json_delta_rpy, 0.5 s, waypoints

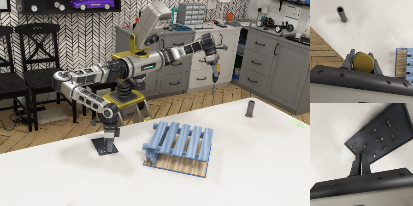R 305 -434 21, 1 0 -100, -69 72 0, 5. L 394 285 284, 39 15 -91, 34 -94 -1, 36. Base. Camera 1391 -1341 944, -61 67 -42, 72 69 7

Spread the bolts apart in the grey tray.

{"right": {"position": {"x": 0.1, "y": -0.3, "z": -2.1}, "rotation": {"roll": 0.3, "pitch": 0.3, "yaw": 0.0}, "grip": 0.09}, "left": {"position": {"x": -0.4, "y": -0.6, "z": 1.2}, "grip": 0.24}}
